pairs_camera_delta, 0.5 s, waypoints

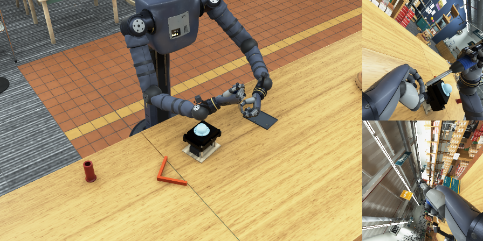R 251 -174 1785, 48 -87 14, 79 35 -51, 0, tips 66 95 79, 21 41 79, 6 32 70, -11 32 69, -28 44 76. L 269 -39 1941, -92 36 -18, -40 -75 53, 0, tips 18 -41 106, 19 -54 107, 7 -44 66, -10 -42 59, -22 -41 54. Base. Camera 1415, -1 -74 -67

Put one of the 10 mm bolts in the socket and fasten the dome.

R: position x=+0 y=-1 z=+0 rotation rx=-0.2 ry=+0.0 rz=+0.0 thumb thumb_x=-2 thumb_y=+1 thumb_z=+0 index index_x=+0 index_y=+0 index_z=-4 middle middle_x=+0 middle_y=+2 middle_z=-5 ring ring_x=+0 ring_y=+1 ring_z=-4 little little_x=+0 little_y=-1 little_z=-2 | L: position x=+0 y=-2 z=-2 rotation rx=+0.0 ry=-0.4 rz=-0.4 thumb thumb_x=+1 thumb_y=-2 thumb_z=-1 index index_x=+0 index_y=+2 index_z=-1 ring ring_x=+0 ring_y=+0 ring_z=+0 little little_x=+0 little_y=+0 little_z=+0 | base forward=+0 left=+0 turn_left=+0.0
